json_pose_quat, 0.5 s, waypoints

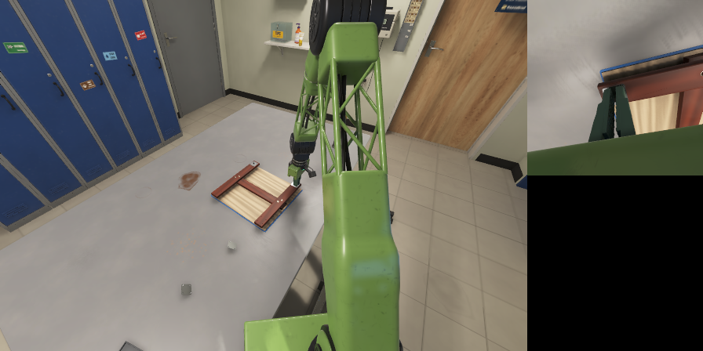R 732 -33 30, 0 0 -100, -74 68 0, 6. Base. Head -5 42. Camera 23 187 748, 74 -7 -67, -9 -100 0
{"arm": {"position": [0.732, -0.033, 0.030], "rotation": [0.001, 0.403, -0.915, 0.001], "gripper": 0.006}, "base": [0.000, 0.000, 0.000], "head": [-0.089, 0.733]}

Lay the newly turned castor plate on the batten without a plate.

{"arm": {"position": [0.731, -0.031, 0.025], "rotation": [0.002, 0.402, -0.915, 0.001]}, "head": [-0.086, 0.734]}
